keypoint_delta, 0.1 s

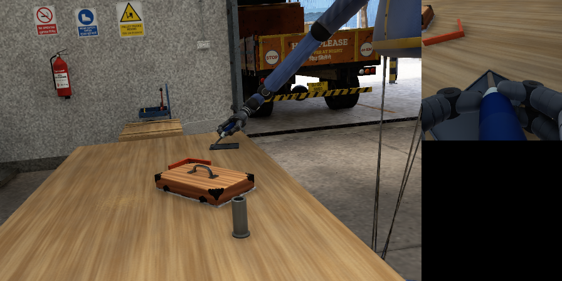R 33 406 1854, -67 48 -56, -56 17 81, 16, tips 0 -20 157, 15 15 159, -15 22 159. Base. Camera 1222, -2 23 97, 100 8 0

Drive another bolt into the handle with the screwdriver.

R503496503492504512509498489t500512493i500496499m500482490 B500500500
